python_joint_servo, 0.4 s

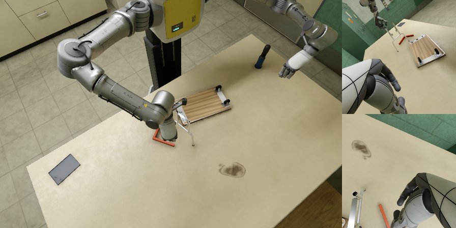R joints 92 83 -108 103 -89 58 -119, 527 -359 1000, -40 17 -90, 83 -35 -43, 3, tips 17 37 122, 19 66 124, 7 47 79, -11 43 71. L joints 42 59 -27 100 101 -84 -51, 608 300 999, 0 1 -100, 0 100 1, 5, tips 17 -36 122, 19 -67 124, 7 -47 80, -11 -44 71. Torso joints 772. Base. Camera 880 -543 1894, -42 23 -88, 56 83 -5
right.servo_j([1.611, 1.454, -1.881, 1.804, -1.552, 1.018, -2.085])
right.gripper.move(0.003)
right.move_thumb(0.017, 0.037, 0.122)
right.move_index(0.019, 0.066, 0.124)
right.move_middle(0.007, 0.047, 0.079)
right.move_ring(-0.011, 0.043, 0.071)
left.servo_j([0.731, 1.024, -0.473, 1.738, 1.764, -1.474, -0.885])
left.gripper.move(0.005)
left.move_thumb(0.017, -0.036, 0.122)
left.move_index(0.019, -0.067, 0.124)
left.move_middle(0.007, -0.047, 0.080)
left.move_ring(-0.011, -0.044, 0.071)
torso.move(0.772)
base.move(0.000, 0.000, 0.000)

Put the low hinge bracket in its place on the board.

right.servo_j([1.500, 1.394, -1.878, 1.557, -1.100, 1.175, -2.114])
right.move_thumb(0.018, 0.037, 0.122)
right.move_index(0.019, 0.065, 0.124)
right.move_middle(0.006, 0.047, 0.080)
right.move_ring(-0.011, 0.043, 0.072)
left.servo_j([0.727, 1.023, -0.474, 1.738, 1.762, -1.471, -0.887])
left.move_thumb(0.017, -0.035, 0.123)
left.move_ring(-0.011, -0.044, 0.070)
torso.move(0.774)
